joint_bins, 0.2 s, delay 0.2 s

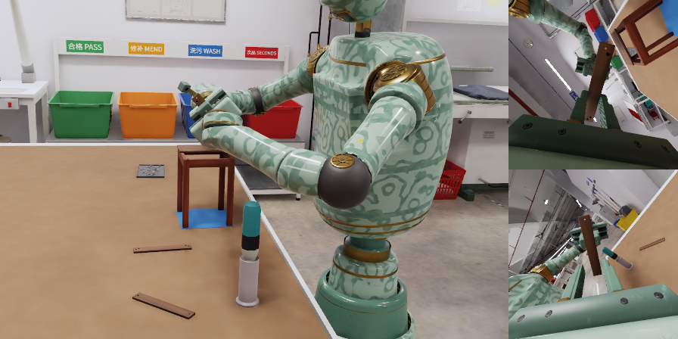R joints 51 52 -51 117 -54 46 -39, 417 -54 322, -1 100 -5, 74 -3 -67, 32. L joints 64 47 -63 113 -46 39 141, 440 16 343, -1 -100 -2, 73 0 -69, 22. Torso joints 312. Base. Camera 603 1286 588, -20 -94 -28, -98 20 5

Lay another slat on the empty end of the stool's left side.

127 128 129 128 129 127 128 74 128 128 128 128 128 128 128 38 128 128 128 128
